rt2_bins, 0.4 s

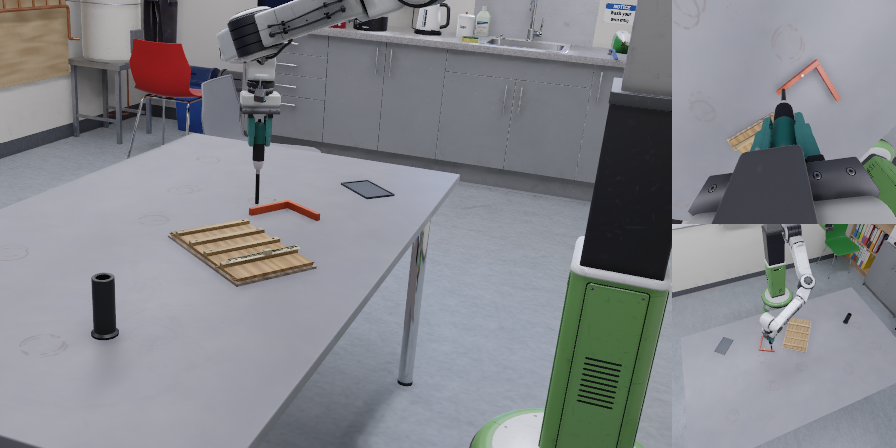R 796 -333 197, 0 0 -100, -82 -57 0, 30. Base. Camera -21 1425 682, 30 -89 -34, -94 -34 7

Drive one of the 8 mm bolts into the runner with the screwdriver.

0 128 128 133 128 128 128 255 128 128 128
